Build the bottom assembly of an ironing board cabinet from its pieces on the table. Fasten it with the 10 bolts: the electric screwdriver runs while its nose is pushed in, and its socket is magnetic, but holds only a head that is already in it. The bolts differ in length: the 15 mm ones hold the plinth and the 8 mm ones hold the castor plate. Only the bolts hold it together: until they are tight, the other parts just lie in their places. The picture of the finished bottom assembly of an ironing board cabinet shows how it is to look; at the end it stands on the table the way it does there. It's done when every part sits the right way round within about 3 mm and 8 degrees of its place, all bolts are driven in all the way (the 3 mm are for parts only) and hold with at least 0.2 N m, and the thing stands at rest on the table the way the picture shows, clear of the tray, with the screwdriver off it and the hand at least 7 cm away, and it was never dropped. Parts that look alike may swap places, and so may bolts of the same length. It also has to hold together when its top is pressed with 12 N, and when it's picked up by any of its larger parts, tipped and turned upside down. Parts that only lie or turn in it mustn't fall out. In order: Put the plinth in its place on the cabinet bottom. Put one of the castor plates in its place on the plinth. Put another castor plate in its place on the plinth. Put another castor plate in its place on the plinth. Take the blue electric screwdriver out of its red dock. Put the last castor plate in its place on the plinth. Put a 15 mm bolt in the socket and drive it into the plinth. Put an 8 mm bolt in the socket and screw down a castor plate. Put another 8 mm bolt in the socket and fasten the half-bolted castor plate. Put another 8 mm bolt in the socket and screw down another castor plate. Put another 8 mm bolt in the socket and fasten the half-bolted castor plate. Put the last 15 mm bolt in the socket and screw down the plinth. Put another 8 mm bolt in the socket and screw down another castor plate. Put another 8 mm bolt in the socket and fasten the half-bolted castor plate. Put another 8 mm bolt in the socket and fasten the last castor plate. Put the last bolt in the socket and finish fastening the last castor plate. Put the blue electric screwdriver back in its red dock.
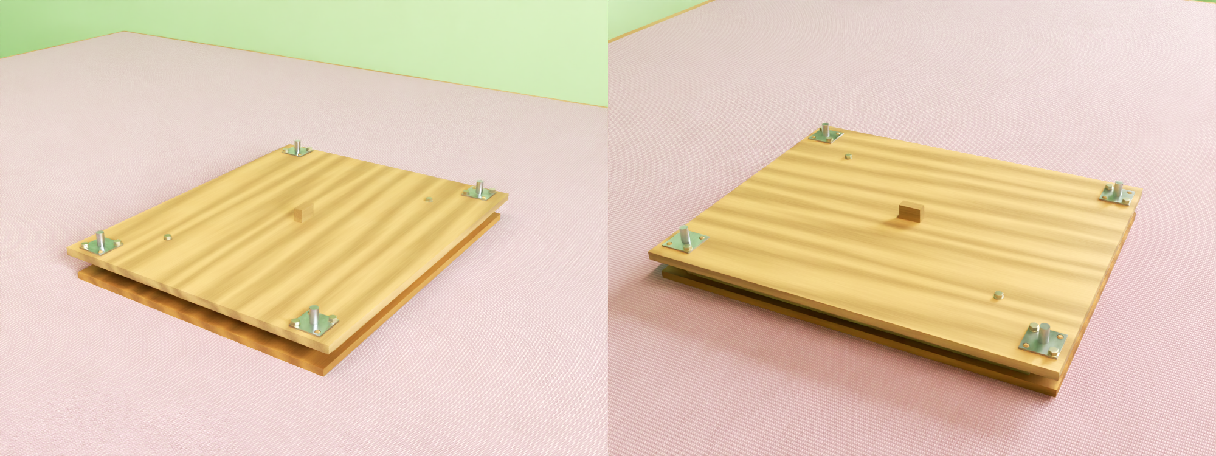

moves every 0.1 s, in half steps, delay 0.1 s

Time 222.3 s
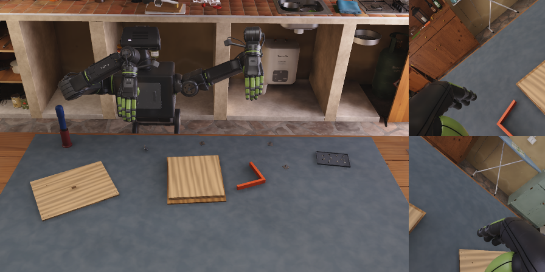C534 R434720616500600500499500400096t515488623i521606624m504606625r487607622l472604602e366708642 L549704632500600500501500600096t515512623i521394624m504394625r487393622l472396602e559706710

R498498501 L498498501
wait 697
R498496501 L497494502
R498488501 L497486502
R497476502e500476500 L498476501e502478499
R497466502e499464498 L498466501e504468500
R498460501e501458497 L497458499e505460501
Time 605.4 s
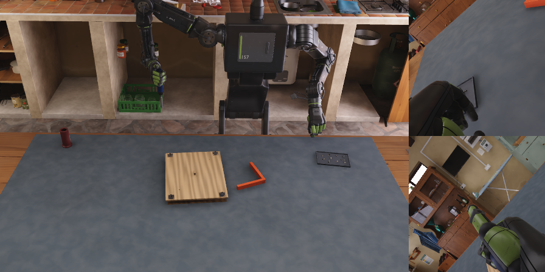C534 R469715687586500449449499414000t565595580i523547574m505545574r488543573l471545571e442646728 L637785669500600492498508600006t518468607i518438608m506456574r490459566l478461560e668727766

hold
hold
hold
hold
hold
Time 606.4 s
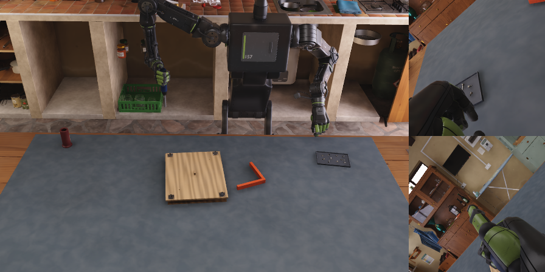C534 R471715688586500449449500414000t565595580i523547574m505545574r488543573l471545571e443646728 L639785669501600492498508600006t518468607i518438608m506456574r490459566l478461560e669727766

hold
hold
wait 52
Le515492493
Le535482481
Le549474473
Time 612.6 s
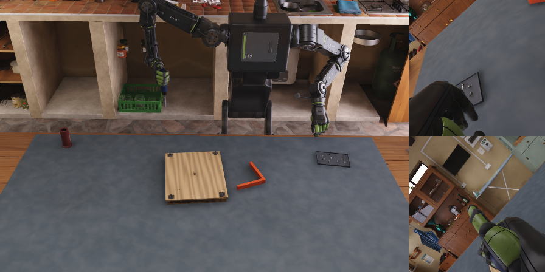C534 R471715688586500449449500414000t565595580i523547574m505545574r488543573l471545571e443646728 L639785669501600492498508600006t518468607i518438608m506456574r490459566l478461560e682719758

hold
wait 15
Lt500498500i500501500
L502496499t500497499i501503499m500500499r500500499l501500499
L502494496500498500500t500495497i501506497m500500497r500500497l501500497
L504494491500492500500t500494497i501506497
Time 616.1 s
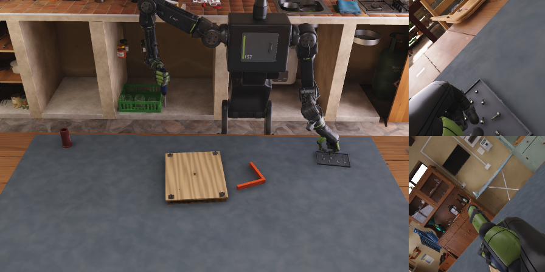C534 R471715687586500449449500414000t565595580i523547574m505545574r488543573l471545571e443646728 L648790636503600494404504529000t518463607i518442608m506457573r490460566l479461560e639759720

L508514479500476500500
L504512488500486500500
L504508495500494500500
L502506499
hold
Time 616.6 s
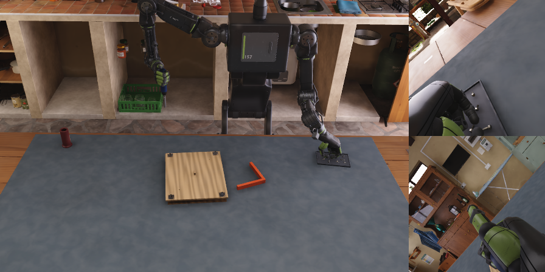C534 R471715687586500449449500414000t565595580i523547574m505545574r488543573l471545571e443646728 L649793633503600495401504516000t518463607i518442608m506457574r490460566l479461560e635759715

hold
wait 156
L502500499
L501502495500498500500
L499504491
L497508488498498501500
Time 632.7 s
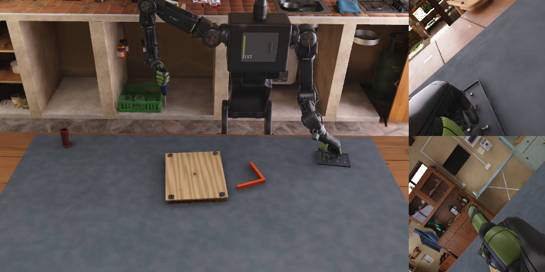C534 R471715687586500449449500414000t565595580i523547574m505545574r488543573l471545571e443646728 L649794632503600495401504516000t518463607i518442608m506457574r490460566l479461560e635759714

L500510488498496501500
L503510493500494500500
L503508498500488500500
L506504499500480500500
L509500499500470500500
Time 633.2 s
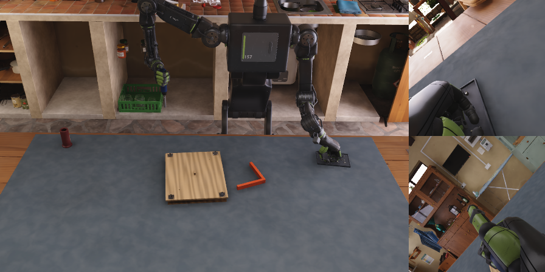C534 R471715687586500449449500414000t565595580i523547574m505545574r488543573l471545571e443646728 L649796630504600494400504506000t518463607i518442608m506457574r490460566l479461560e632759710

L511498498500462500500e480496463
L511500498500458500500
L511500498500456500500
L507500500500462500500
L507498500500474500500
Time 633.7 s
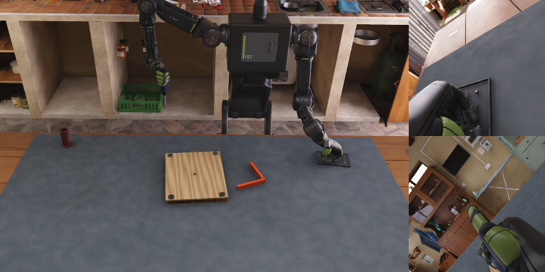C534 R471715687586500449449500414000t565595580i523547574m505545574r488543573l471545571e443646728 L651796630505600496404504473000t518463607i518442608m506457574r490460566l479461560e627758702

L505498501500484500500
hold
hold
L503496501
L501492502
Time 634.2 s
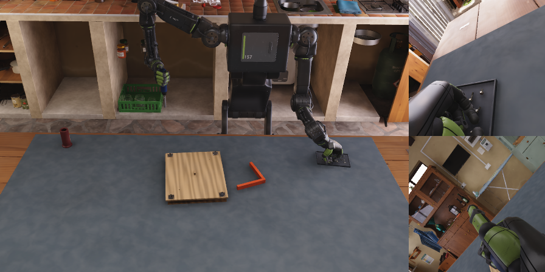C534 R471715687586500449449500414000t565595580i523547574m505545574r488543573l471545571e443646728 L652796630506600496407504463000t518463607i518442608m506457574r490460566l479461560e624757698

L499490505497502499500
L496490509493504497500
L496490512491504496500
L496492512492504498500
L497494511492502498500
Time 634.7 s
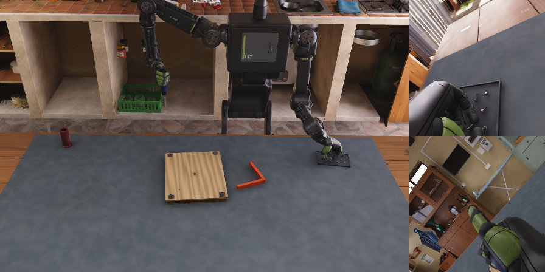C534 R471715687586500449449500414000t565595580i523547574m505545574r488543573l471545571e443646728 L651793632508599491406504466000t518463607i518442608m506457574r490460566l479461560e624758703

L498498508495502499500
hold
hold
hold
hold
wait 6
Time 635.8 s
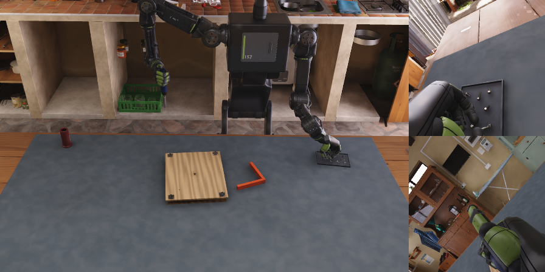C534 R471715687586500449449500414000t565595580i523547574m505545574r488543573l471545571e443646728 L650793633508599488406504466000t518463607i518442608m506457574r490460566l479461560e624759706

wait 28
L503500498500502500500
L505502497500506500500
L505506497500508500500
L507510496500512500500
L507512496500512500500
L506512499500508500500
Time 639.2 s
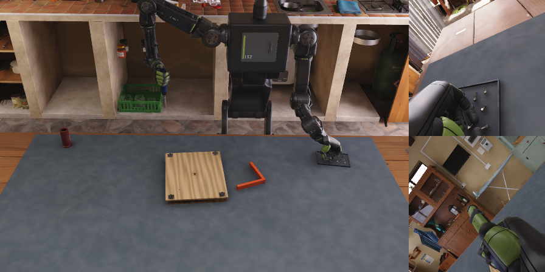C534 R471715687586500449449500414000t565595580i523547574m505545574r488543573l471545571e443646728 L651795632508599488404504473000t518463607i518442608m506457574r490460566l479461560e626759707

L503510501
L502508499
L502508499
L502506499
hold
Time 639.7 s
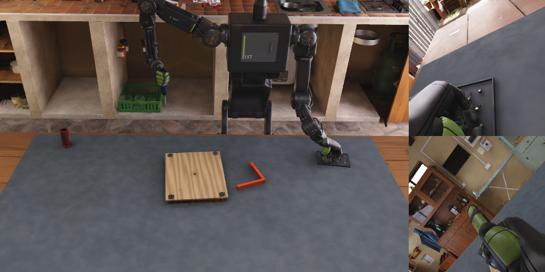C534 R471715687586500449449500414000t565595580i523547574m505545574r488543573l471545571e443646728 L652797631508599488403504476000t518463606i518442608m506457574r490460566l479461560e626759707

L501502502t500501500
hold
hold
hold
Lt499501501
hold
hold
hold
Lt499501502
hold
Lt499502502
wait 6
Lt499503501
hold
hold
hold
hold
Lt500502502
hold
hold
hold
hold
Lt500497501i501505500
Lt500497500
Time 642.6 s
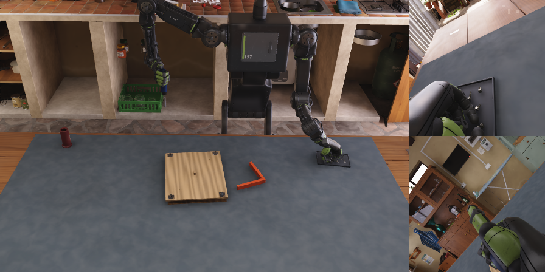C534 R471715687586500449449500414000t565595580i523547574m505545574r488543573l471545571e443646728 L651797631507599487403504475000t517463606i519444608m506457574r490460566l479461560e626759708

Lt500496500i501505499
Lt500497500
Lt500501499i500501499
Lm500500499r500500499l500500499
Lt500501500r500500498
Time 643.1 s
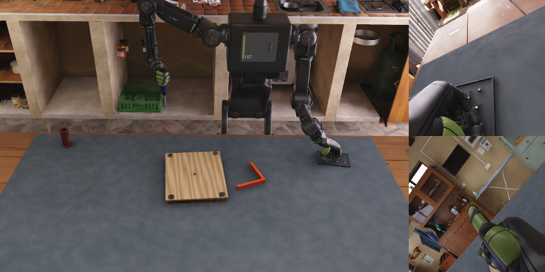C534 R471715687586500449449500414000t565595580i523547574m505545574r488543573l471545571e443646728 L651798631507599488403504475000t518461605i519447607m506457574r490460566l479461560e626759708

Ll500500498
Lm500500499
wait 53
Lm500500499r500500499
Li500501500
Lm500500499l501500499
Lm500500499r500499499
Lt500499500
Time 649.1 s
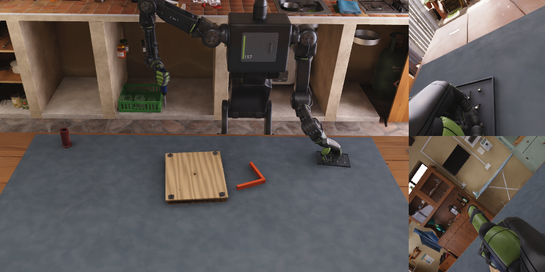C534 R471715687586500449449500414000t565595580i523547574m505545574r488543573l471545571e443646728 L651798631508599487403504475000t518461606i519448608m506457571r490459563l479461557e626759708

L502500499m500500499
L503496501l500499499
L503490501
L503486501
L502486499
L502488499
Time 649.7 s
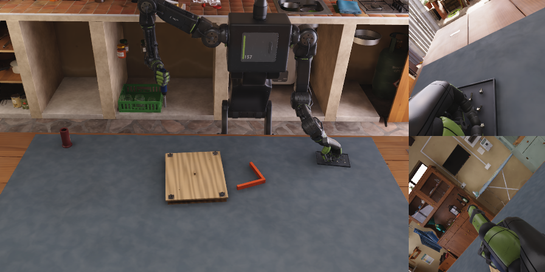C534 R471715687586500449449500414000t565595580i523547574m505545574r488543573l471545571e443646728 L652796631507599488403504476000t518461606i519448608m506457570r490459562l479460556e626759707

Le507500500
hold
hold
hold
Lr500500499
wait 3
Li500501499
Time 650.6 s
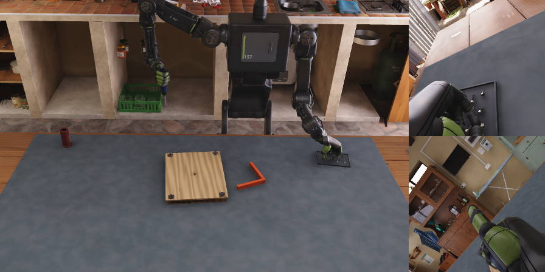C534 R471715687586500449449500414000t565595580i523547574m505545574r488543573l471545571e443646728 L652795631508599487403504475000t518461606i519448608m506457570r490459562l479460556e627759707

hold
hold
hold
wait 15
Li500501500
hold
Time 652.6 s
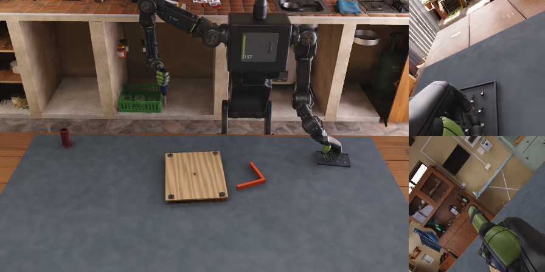C534 R471715687586500449449500414000t565595580i523547574m505545574r488543573l471545571e443646728 L652795631508599487403504475000t518461606i519448608m506457570r490459562l479460556e627759707

hold
hold
Lt500498499
hold
hold
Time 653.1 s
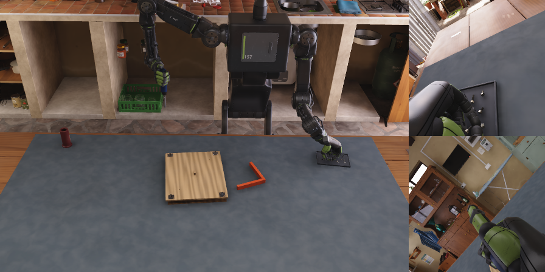C534 R471715687586500449449500414000t565595580i523547574m505545574r488543573l471545571e443646728 L652795631508599487403504475000t517461606i519448608m506457570r490459562l479460556e627759707

hold
hold
Li500502499
hold
hold
R503496501
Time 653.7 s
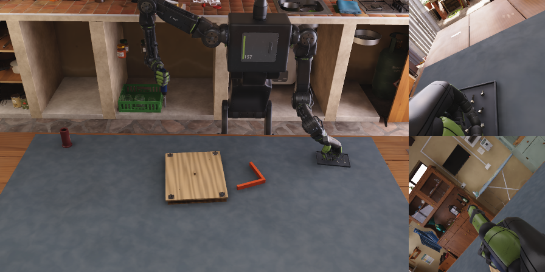C534 R471715687586500449449500414000t565595580i523547574m505545574r488543573l471545571e443646728 L652795631508599487403504475000t517461606i519448608m506457570r490459562l479460556e627759707

R504492500 L500496500500502500500
R510488496500498500500 L498492501500506500500
R521484492501496497500 L495490499500512500500
R533480485500494496500 L490490495500518500500
R546478476499490494500 L486490492500526500500
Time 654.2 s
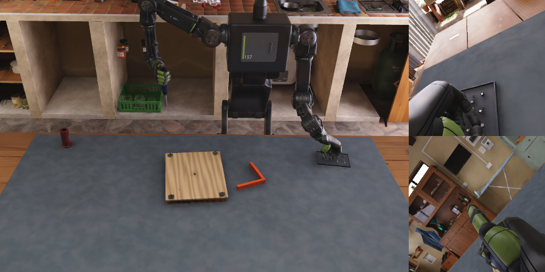C534 R473714686587499450450500413000t565595580i523547574m505545574r488543573l471545571e444645728 L651793631507599487402504480000t517461606i519448608m506457570r490459562l479460556e628759708

R557478467498486492500 L481490493501532502500
R565480465498486489500 L479490492501536502500
R570484462498484489500 L479490489498538501500
R570484462498484489500 L478490487498540501500e538498516
R570484462498484489500 L478492490500540500500
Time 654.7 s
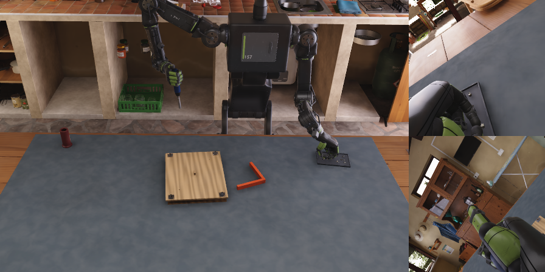C534 R490708677592488462462502407000t565595580i523547574m505545574r488543573l471545571e443646727 L644791628502599486401504514000t517461606i519448608m506457570r490459562l479460556e634759713

R572484461498484489500i500499496 L478492490500540500500e539494514
R571486459498484489500 L477492489498542501500
R567486457498484489500 L477492489498544501500
R567488457498486489500m500500495 L477492489501544502500
R569488456498486489500 L476490487501544502500
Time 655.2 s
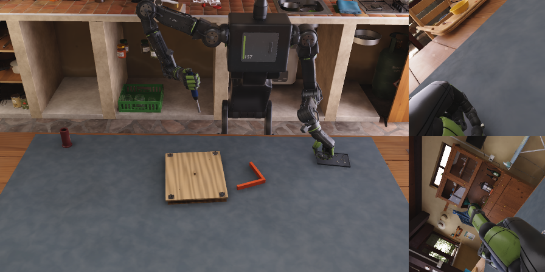C534 R508705666594476478478503403000t565595580i522546573m505545574r488543573l471545571e438659725 L638789625497599486414504551000t517461606i519448608m506457570r490459562l479460556e644757716

R569488456498484489500 L474490488498544501500
R569488456497484488500 L474490488498544501500e543486502
R568490454497486488500 L475492490498544504500
R568492454498486489500 L477490489495544508500
R570492453498486489500 L479492489496542512500
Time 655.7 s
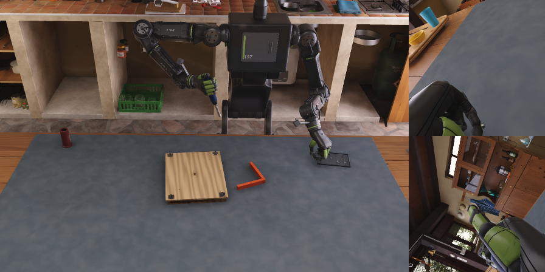C534 R526702654593464493493502400000t565595580i522546573m505545574r488543573l471545571e435685719 L630786622490599488442504581000t517461606i519448608m506457570r490459562l479460556e654754717

R570492453498484489500 L482492490495538515500
R569494451500484488500 L486494492493532519500
R570494450498486489500 L489496493492526521500
R570492450498486489500 L491496494493522523500
R569492448498484489500 L492494495495518522500
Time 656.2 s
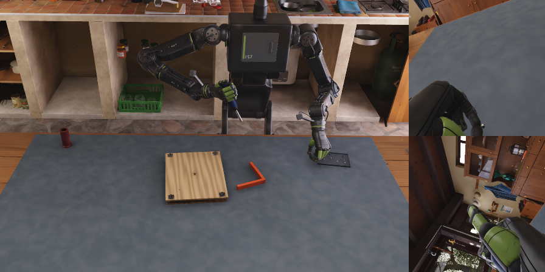C534 R545700641588453507508499400000t565595580i522546573m505545574r488543573l471545571e444713703 L624785619471595488469502595000t517461606i519448608m506457570r490459562l479460556e664749718

R569494448498484489500 L495496496494516520500
R569494448497486488500 L495496496495514519500
R569494448497486488500 L493496497497512518500
R569494448497484488500 L492496498497510518500
R571496447498484489500 L492496498497510518500
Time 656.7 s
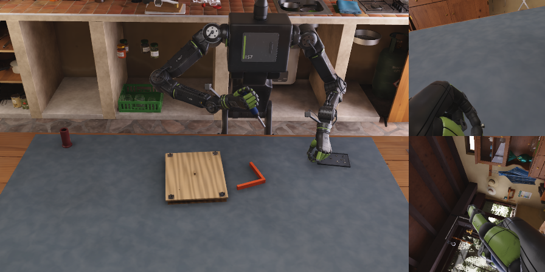C534 R563699627579443521522495403000t565595580i522546573m505545574r488542573l471545571e462724682 L621784618453588490482501598000t517461606i519448608m506457570r490459562l479460556e671745717

R569496448498484489500 L493496497496510516500
R566496450498486489500 L492496498496508516500
R557496458499488491500 L492496498499506517500
R544496468499490494500 L491496496499506517500
R529496478500494496500 L491494496497506518500
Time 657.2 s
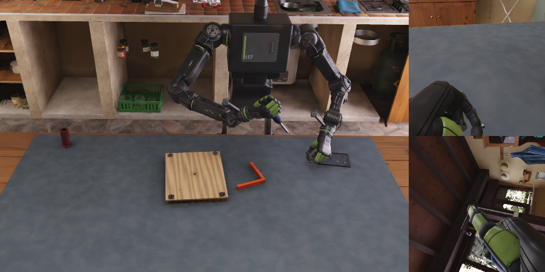C534 R579698614569436533535490407000t565595580i522546573m505545574r488542573l471545571e481725665 L619784616439579493490501599000t517461606i519448608m506457570r490459562l479460556e674741715

R516496488500498496500 L489494497498506520500
R505496497499500498500 L489496497498504520500
L488496496497504523500
L486496497498502524500
L485494495500502526500
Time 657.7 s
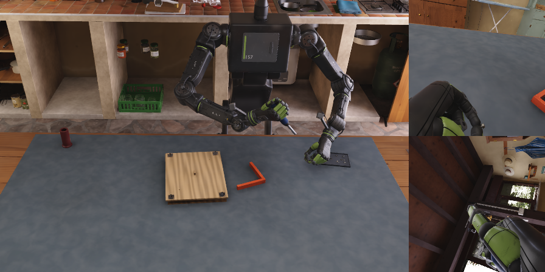C534 R583698611567435535536488408000t565595580i522546573m505545574r488542573l471545571e484725663 L616783615424565495494501600000t517461606i519448608m506457570r490459562l479460556e675741713

L481496493498502532500
L480494491499502536500
L480494494499500536500
L480492494499500536500
L481490495499500529500
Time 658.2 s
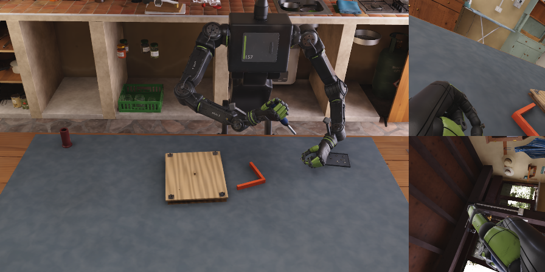C534 R583698611567435535536488408000t565595580i522546573m505545574r488542573l471545571e484725663 L610781613408539495495500600000t517461606i519448608m506457570r490459562l479460556e664749712

L484488496498500520500
L490490499500500512500
L494490501
hold
L498498501500500500500
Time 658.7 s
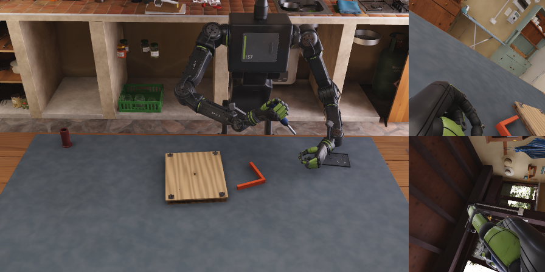C534 R582698611567435535536488408000t565595580i522546573m505545574r488542573l471545571e484725663 L607778612404526495495500600000t517461606i519448608m506457570r490459562l479460556e660751712

hold
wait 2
L499496503
hold
L499496503
L497494502
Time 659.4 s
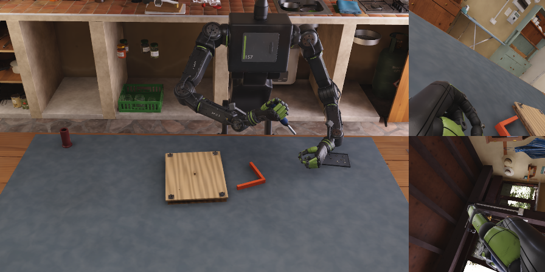C534 R582698611567435535536488408000t565595580i522546573m505545574r488542573l471545571e484725663 L607778612404526495495500600000t517461606i519448608m506457570r490459562l479460556e660751712

L497492502
hold
hold
hold
hold
L498498501
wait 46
Lt501499500
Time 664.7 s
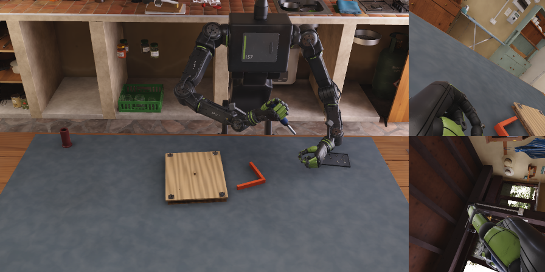C534 R582698611567435535536488408000t565595580i522546573m505545574r488542573l471545571e484725663 L607777612404526495495500600000t517461606i519448608m506457570r490459562l479460556e660751712

hold
hold
hold
hold
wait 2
R499500503
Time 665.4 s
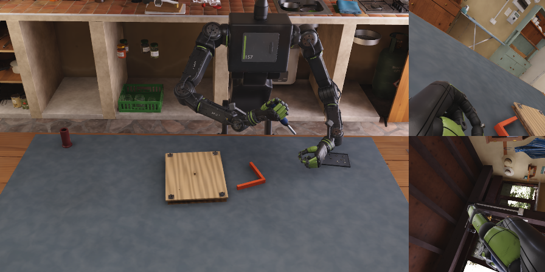C534 R582698611567435535536488408000t565595580i522546573m505545574r488542573l471545571e484725663 L607777612404526495495500600000t518461606i519448608m506457570r490459562l479460556e660751712

R498506501502504499500
R497518499506512499500
R496534498511520498500e504534526
R494550494513528499500 Lt500499499
R495562491518534498500
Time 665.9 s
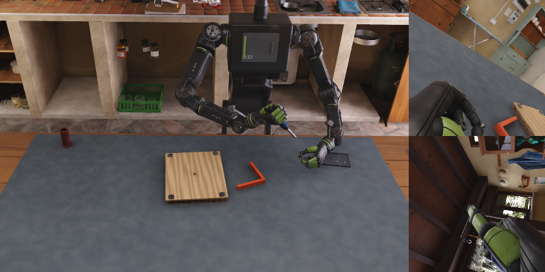C534 R582706609571432520523495403000t565595580i522546573m505545574r488542573l471545571e485732669 L607777612404526495495500600000t518461606i519448608m506457570r490459562l479460556e660751712

R496564490520536497500
R499560494518532498500
R500552496513526499500
R504538500509518499500
R507526500506510499500
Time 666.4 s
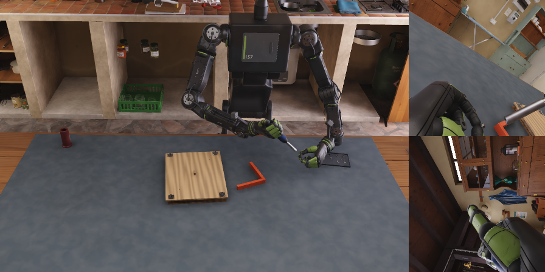C534 R582722606572431492497508400000t565595580i522546573m505545574r488542573l471545571e493746682 L607777612404526495495500600000t518461606i519448608m506457570r490459562l479460556e660751712

R510516501
R509510504
R507504503
R502500503
R499498503
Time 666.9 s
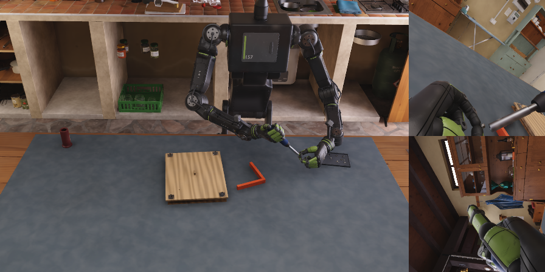C534 R584725606571430490495509401000t565595580i522546573m505545574r488542573l471545571e496747682 L607777612404526495495500600000t518461606i519448608m506457570r490459562l479460556e660751712

hold
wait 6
Lt499498499
hold
hold
hold
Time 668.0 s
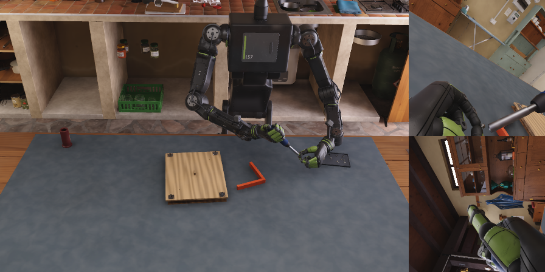C534 R584725606571430490495510401000t565595580i522546573m505545574r488542573l471545571e496747682 L607777612404526495495500600000t517461606i519448608m506457570r490459562l479460556e660751712

hold
hold
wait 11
Lt501499499
hold
hold
